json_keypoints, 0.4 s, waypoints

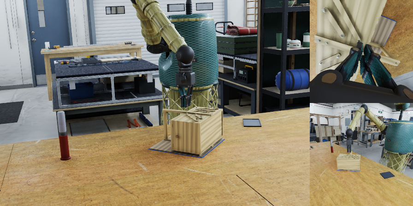R 812 -98 214, 1 -1 -100, -50 -87 0, 6. Base. Camera 2573 -240 626, -97 0 -22, 1 100 -5
{"arm": {"points": [811.6, -97.4, 333.8, 819.0, -87.0, 213.8, 806.0, -109.7, 213.8]}, "base": [0.0, 0.0, 0.000]}

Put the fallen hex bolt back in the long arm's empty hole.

{"arm": {"points": [862.7, -111.9, 333.8, 866.7, -102.6, 213.8, 861.6, -122.3, 213.8]}}
